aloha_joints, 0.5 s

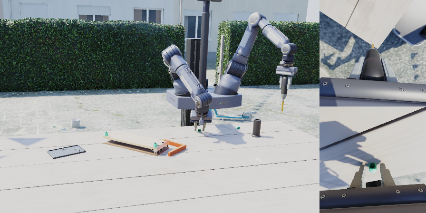R joints 18 62 18 79 -28 74 -147, 440 -203 21, -51 16 -85, -30 -95 0, 32. L joints -18 10 -41 107 -14 58 -78, 375 371 231, 0 0 -100, -88 -47 0, 36. Torso joints 512. Base. Camera 1974 -861 538, -94 26 -23, 26 96 2
[-0.312, 0.183, -0.724, 1.872, -0.241, 1.004, -1.361, 0.33, 0.322, 1.086, 0.312, 1.386, -0.495, 1.290, -2.560, 0.29, 0.512, 0.000, 0.000, 0.000]

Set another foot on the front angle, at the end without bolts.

[-0.315, 0.181, -0.724, 1.871, -0.245, 1.007, -1.356, 0.18, 0.323, 1.093, 0.310, 1.383, -0.497, 1.286, -2.560, 0.10, 0.512, 0.000, 0.000, 0.000]
